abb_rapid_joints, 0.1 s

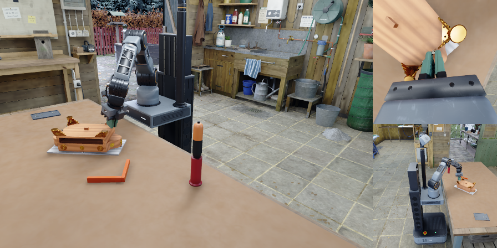R joints -42 38 87 -19 68 132, 456 281 116, 6 -36 -93, -99 -17 0, 6. Torso joints 423. Base. Camera 928 1241 549, -64 -66 -39, -72 69 3
MoveAbsJ [-42.2,37.8,86.8,-19.2,68.2,131.9], vmax, fine, tool0;
g_MoveTo 6.1;
Set_torso [423.4];
Set_base [0.0,0.0,0.0];

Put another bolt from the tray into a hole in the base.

MoveAbsJ [-42.1,38.3,87.2,-19.3,67.4,132.1], vmax, fine, tool0;
g_MoveTo 0.3;
